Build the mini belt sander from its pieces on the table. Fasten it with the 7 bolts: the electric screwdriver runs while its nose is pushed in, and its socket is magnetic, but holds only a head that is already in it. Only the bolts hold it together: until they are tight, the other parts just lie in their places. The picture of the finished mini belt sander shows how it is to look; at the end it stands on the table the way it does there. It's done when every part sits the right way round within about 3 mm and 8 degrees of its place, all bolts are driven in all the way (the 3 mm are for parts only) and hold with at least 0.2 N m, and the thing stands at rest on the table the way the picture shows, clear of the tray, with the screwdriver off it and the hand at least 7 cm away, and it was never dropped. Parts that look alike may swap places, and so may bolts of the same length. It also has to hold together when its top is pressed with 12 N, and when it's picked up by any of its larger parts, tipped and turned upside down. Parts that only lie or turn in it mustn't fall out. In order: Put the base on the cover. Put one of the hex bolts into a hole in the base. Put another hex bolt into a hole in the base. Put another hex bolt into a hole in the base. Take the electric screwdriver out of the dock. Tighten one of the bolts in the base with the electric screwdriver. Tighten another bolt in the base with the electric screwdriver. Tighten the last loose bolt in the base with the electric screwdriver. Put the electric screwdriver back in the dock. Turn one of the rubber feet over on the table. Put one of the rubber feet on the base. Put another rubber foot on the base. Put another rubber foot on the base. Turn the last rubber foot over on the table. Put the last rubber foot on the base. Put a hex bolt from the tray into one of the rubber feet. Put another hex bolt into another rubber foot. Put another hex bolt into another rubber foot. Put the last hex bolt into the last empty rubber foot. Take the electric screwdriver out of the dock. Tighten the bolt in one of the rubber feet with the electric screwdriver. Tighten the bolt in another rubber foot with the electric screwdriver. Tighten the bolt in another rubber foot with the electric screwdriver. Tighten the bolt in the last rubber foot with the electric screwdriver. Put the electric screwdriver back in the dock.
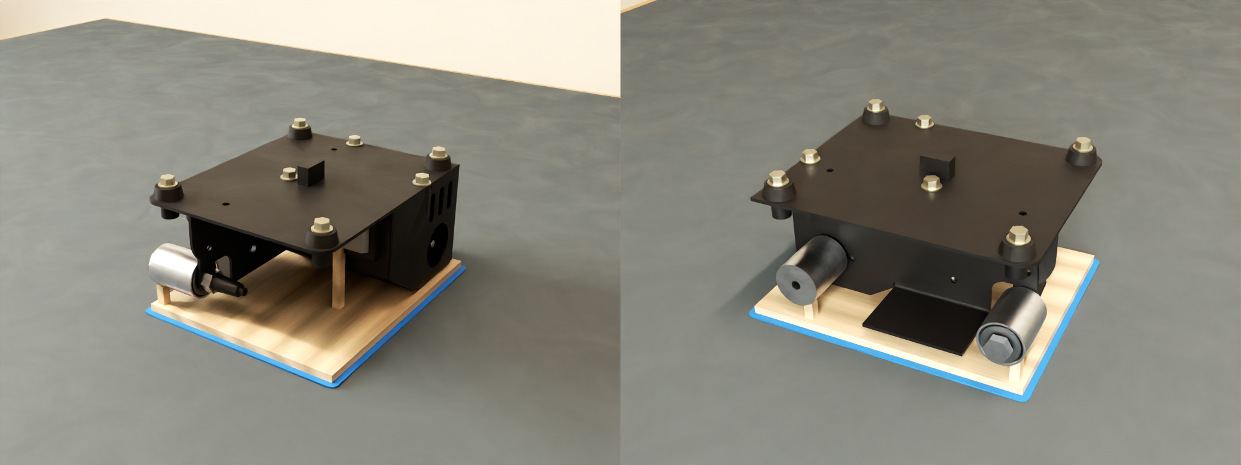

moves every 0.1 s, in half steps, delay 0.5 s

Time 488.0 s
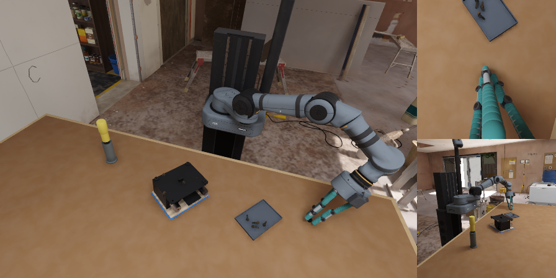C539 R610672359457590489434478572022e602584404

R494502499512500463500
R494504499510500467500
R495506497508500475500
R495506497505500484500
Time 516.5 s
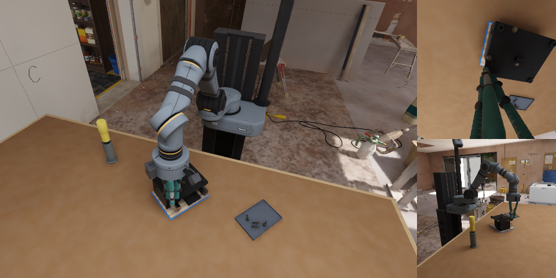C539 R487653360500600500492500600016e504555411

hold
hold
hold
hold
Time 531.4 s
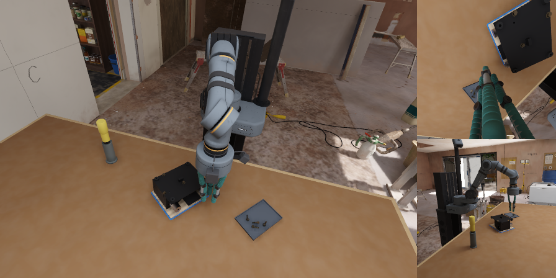C539 R518647358500600500417500556021e519551413

R546510497500464500500
R548510498500464500500
R547514500500462500500
R545518499498462499500
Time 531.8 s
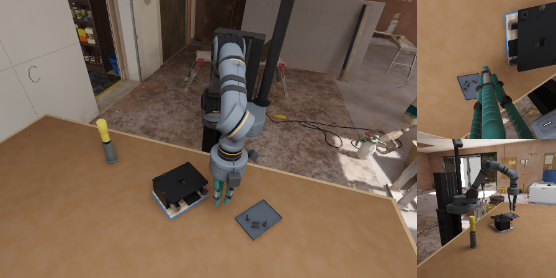C539 R529649357500600500404500527021e525552411

R544522496498462499500
R547524495501462498500
R545530494501464498500
R539542497500468500500
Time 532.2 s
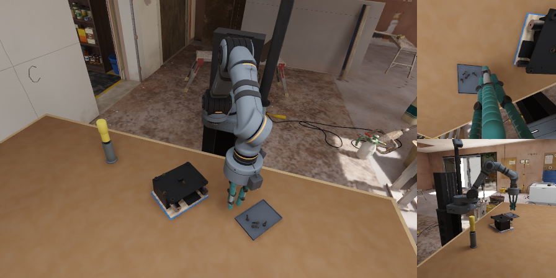C539 R539651357499600500400499499021e530553409

R531550499498474499500
R519552499498484499500
R507546500
R502532501
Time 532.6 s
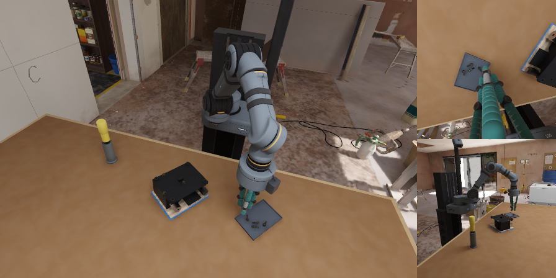C539 R548655356500600500403500475021e534555407

R499518502500500500500
hold
hold
R500500500
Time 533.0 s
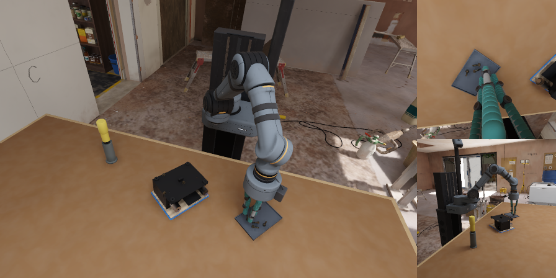C539 R553666355500600500409500459021e538559402

hold
hold
hold
hold
hold
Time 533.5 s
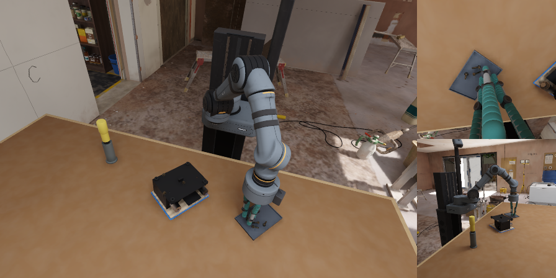C539 R553670356500600500409500459021e539561401

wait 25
R500502500
R500508500
R499512502
R499514502
R500510500
R500506500
R500504500
R498502496
R497500494
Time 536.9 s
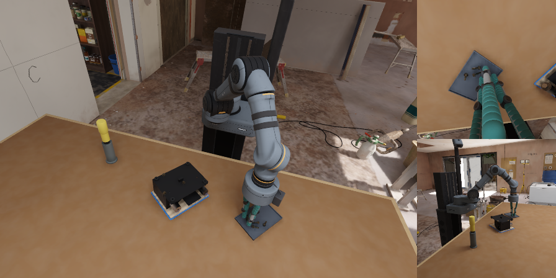C539 R553671356500600500409500459021e539561400

R500500493
R501500494
hold
hold
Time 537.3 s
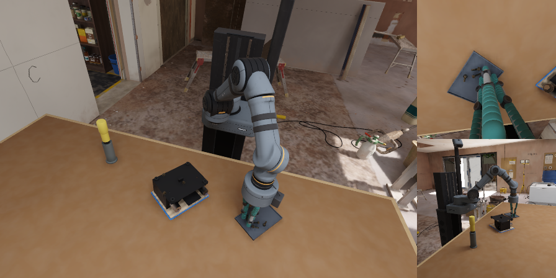C539 R553673356500600500409500459021e539562400

hold
hold
hold
hold
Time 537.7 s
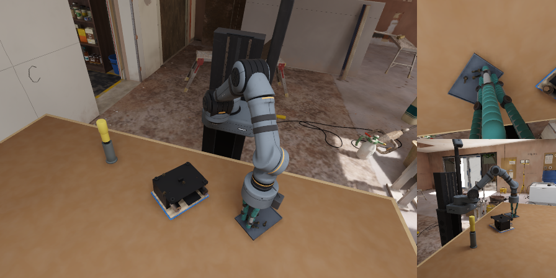C539 R553673354500600500409500459021e539563399

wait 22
R498502499502500501500
hold
R500500500
hold
R502500501500500500489
R500500500
hold
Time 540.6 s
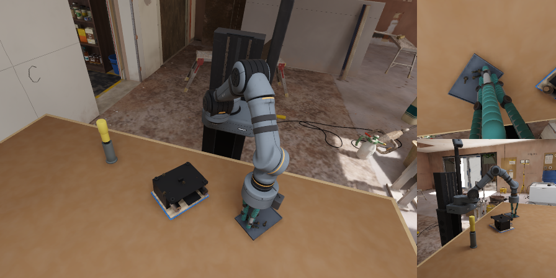C539 R553673354500600500409500459021e539563398

hold
R500500500
R500500500500500500495
R500500500500500500504
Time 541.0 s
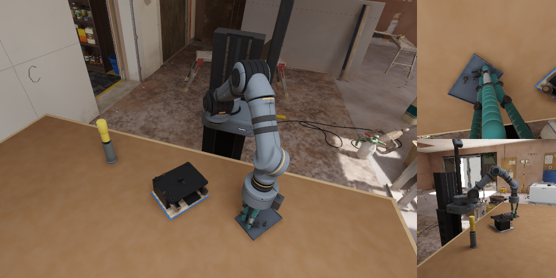C539 R553673354499600500409500459020e539563398

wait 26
R500498500
R500488500
R500474500
R497452501502502501500
R489434503503508502500
R474434505507518509500
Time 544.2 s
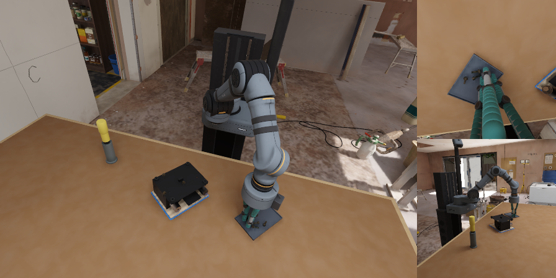C539 R553673354499600500409500459015e539563398

R460444509510526515500
R454460510510530518500
R453472509511532520500
R450478510510532522500
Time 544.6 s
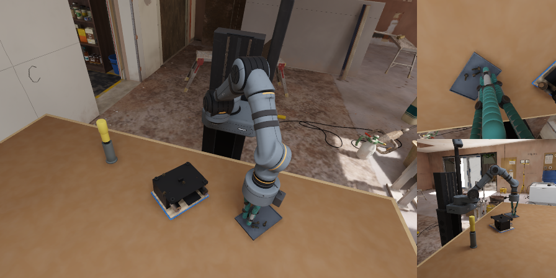C539 R553665354499600501408500460015e538559402

R451482513508530521500
R451486513507530523500
R453486512506530522500
R453488512505530524500
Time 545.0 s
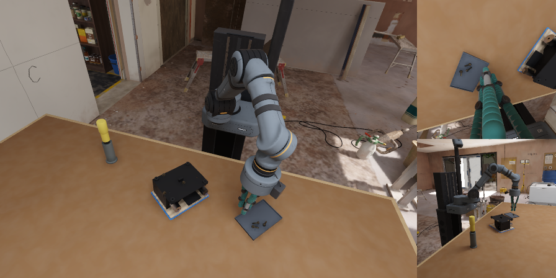C539 R546655356492599507403494475015e538557403

R451488513505530524500
R453488512504528525500
R454488510504528525500
R455488513501528526500
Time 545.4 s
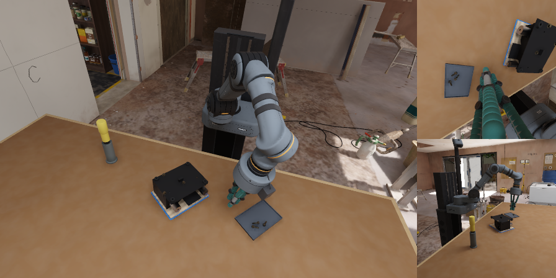C539 R535650358480597516402480497015e538559400

R454488515501526526500
R456488516501526526500
R458488512500526528500
R458488512497524528500
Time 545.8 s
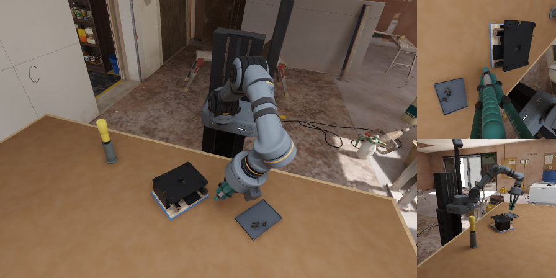C539 R525648361469592525408464518015e538561398

R460490513497524528500
R460490513497524528500
R460490513497522528500
R461490514496522530500
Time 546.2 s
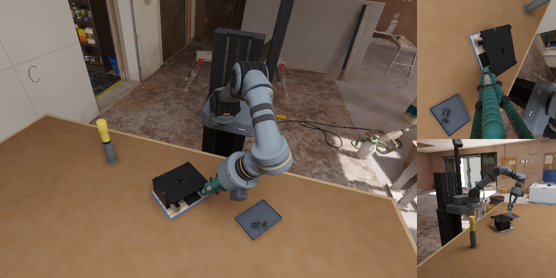C539 R515645364458585533422448535015e538563395

R460490516494522529500
R461492514493520531500
R461494514493520531500
R461494514493518531500
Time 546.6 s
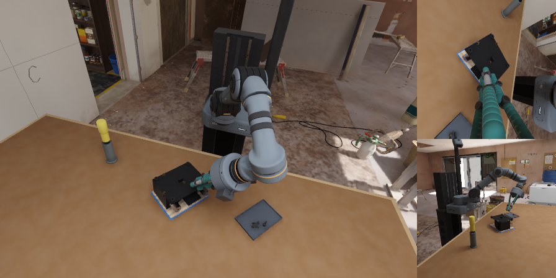C539 R505642367447574541445433550015e537567391

R461494514493518531500
R464494514492516533500
R467496513492516533500
R467496513492514533500
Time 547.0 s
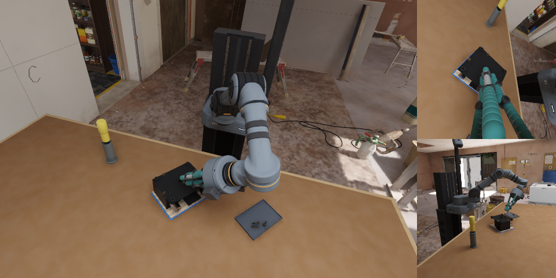C539 R498640371440565547467427559015e537569389

R464498514490514533500
R464498514490512533500
R465500512490512533500
R466502510490510533500
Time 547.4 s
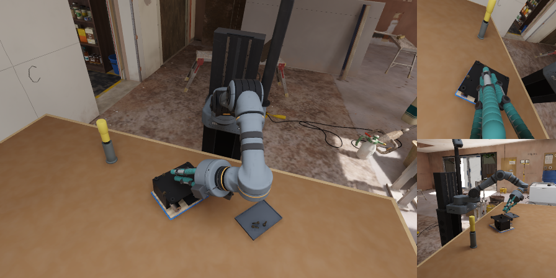C539 R490639374433553552493425566015e535573387

R466506510490508533500
R470508512489508531500
R475512511491506527500
R480520507492504521500
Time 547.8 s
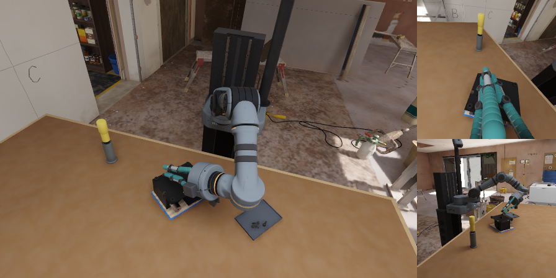C539 R482639377427539557518431571015e533577384

R485528505495502516500
R494528503
R499520502
hold
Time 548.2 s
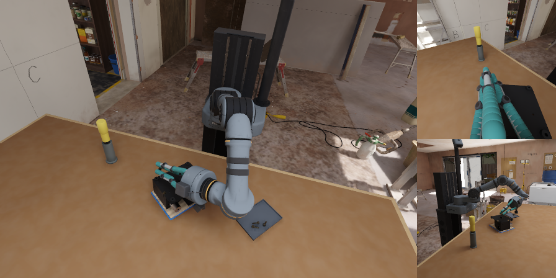C539 R475640379424525560539444573015e531584381

hold
R500500500
hold
hold
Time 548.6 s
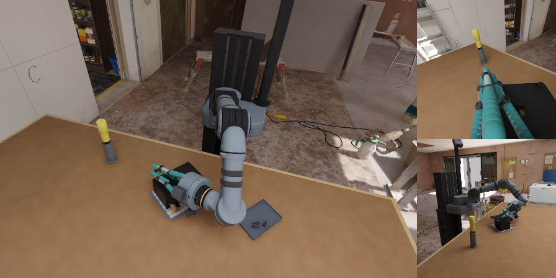C539 R472645381423518561547452574015e529591378

hold
hold
hold
hold
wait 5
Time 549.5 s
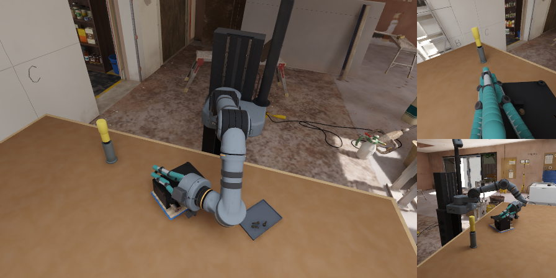C539 R472646381423518560546452574015e529591378

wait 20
R500502500
R500504500
R500506500
R500508500
R500508500
R498506499
R498504499
R500504500
R500504500
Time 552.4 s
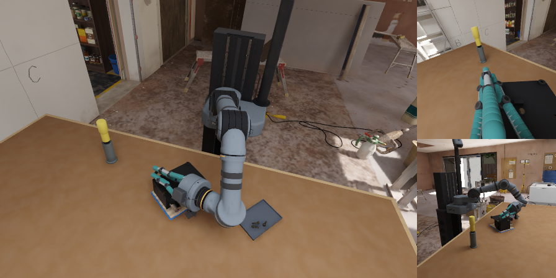C539 R472647381423518561547452574015e529592378

hold
R500502500
R500504500
R500504500
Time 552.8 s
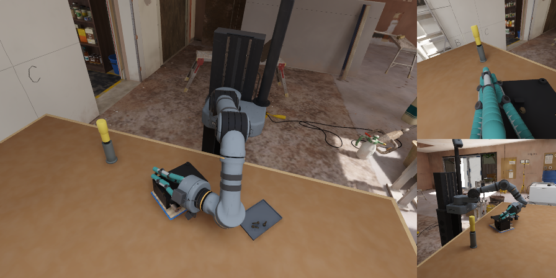C539 R472648381423518561547452574015e529593377

R500504500
R500504500
R500504500
R500504500
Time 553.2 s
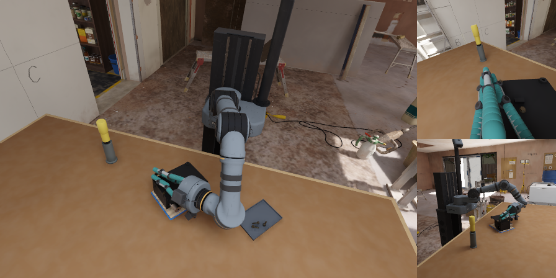C539 R472649381423518560546452574015e529593377

R500504500
R500504500
hold
R500504500
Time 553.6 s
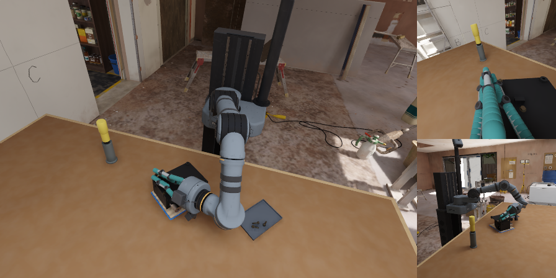C539 R472650381423518560546452574015e529594377

hold
R500504500
R500506500
hold
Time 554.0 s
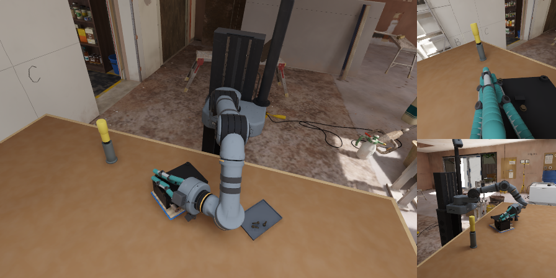C539 R472651381423518560547452574015e529595377

hold
hold
hold
R500502500
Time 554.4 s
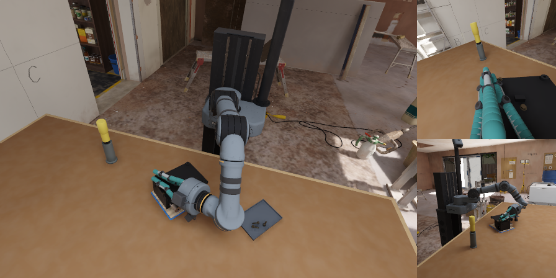C539 R472651381423518560547452574015e529595377

hold
hold
hold
hold
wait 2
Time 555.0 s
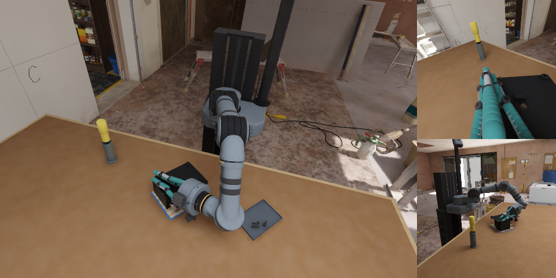C539 R472652381422518560546452574015e529596377

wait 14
R499500502500500500514
R499500502500500500505
R500500500
hold
hold
hold
hold
hold
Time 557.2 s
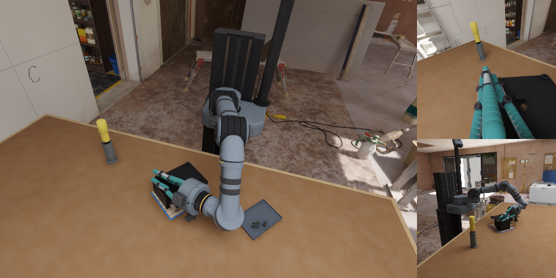C539 R472652381422518560547452574020e529596377

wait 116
R500494500
R500484500
R508470498500500496500
R522458494503498488500
R537460489503496479500
R551472484506494471500
R558484481506494466500
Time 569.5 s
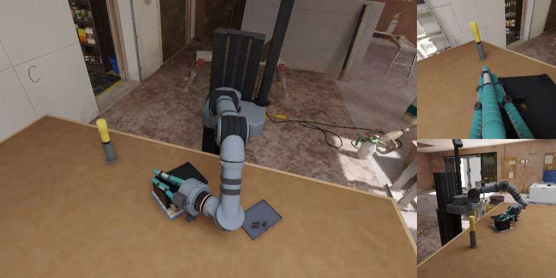C539 R472652381422518560546452574020e529595377

R558490481507492465500
R556494484507490465500
R558496483506488466500
R559498482506488466500
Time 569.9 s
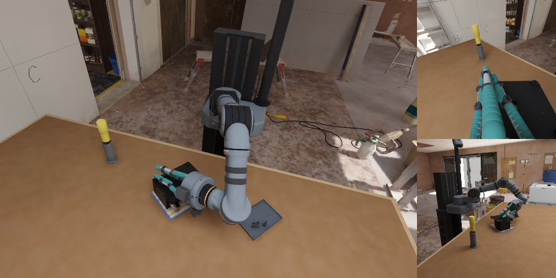C539 R477643379424527559539446575020e533584380

R559500482504486465500
R557502485504486465500
R558502488503486467500
R559502486503484467500
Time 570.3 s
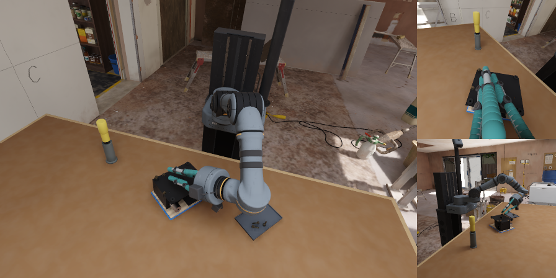C539 R490641375429543555517435574020e539577384

R558502483502482469500
R558502483500482468500
R558504481500480468500
R557506482499480469500
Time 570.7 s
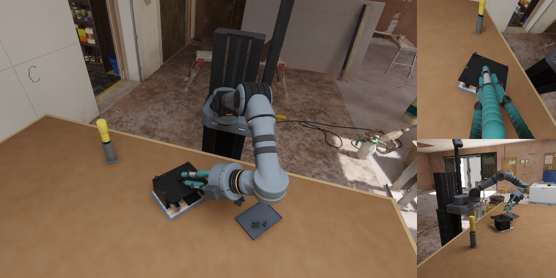C539 R503641371436559550492431572020e542572387

R558508483499480469500
R557508485499478469500
R558508483497476470500
R560508484496476472500
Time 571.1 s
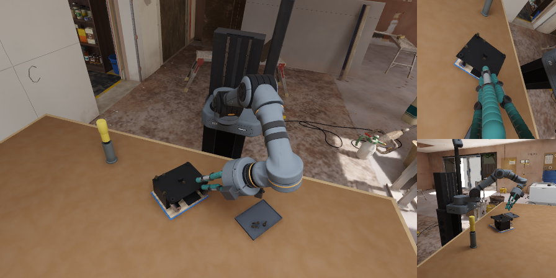C539 R516642367446573542467435568020e545568391

R558508483496476472500
R557510485494476471500
R555512486493476473500
R556512484493474473500
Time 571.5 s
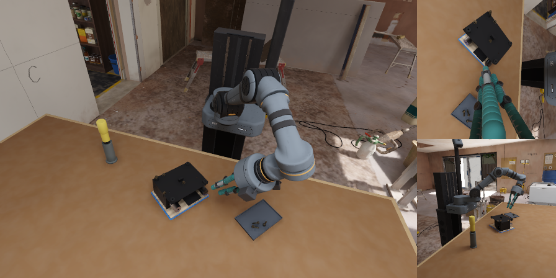C539 R526643364455582535445444562020e547566393

R559514482492472474500
R557518482491474476500
R556522484489474475500
R556526484489472475500
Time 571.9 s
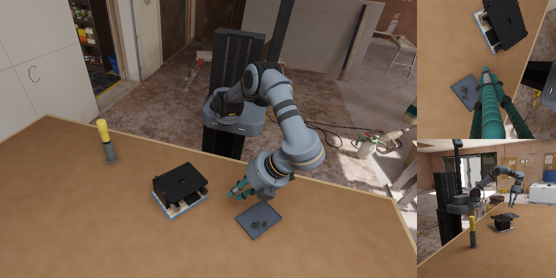C539 R539645361468591525425459552020e548562397

R556532484488472477500
R550544485489476480500
R540558487489480484500
R527562493491486488500
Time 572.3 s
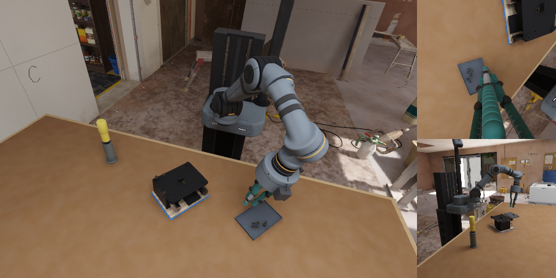C539 R552649357481597514410477537020e548560400

R514558496
R504544498499498497500
R501530498
R500514500
